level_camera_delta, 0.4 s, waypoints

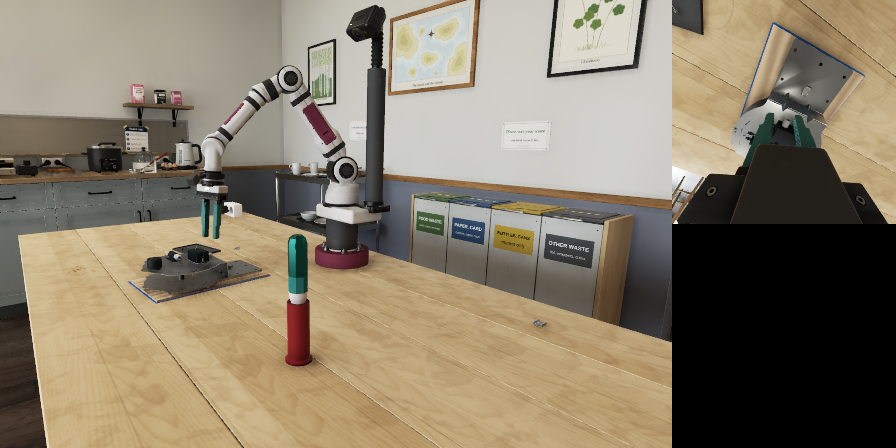R -354 259 1179, -7 100 -6, 89 3 -46, 29. Camera 377, 0 19 98, 100 -1 0

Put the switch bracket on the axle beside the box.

R522507594508449497500
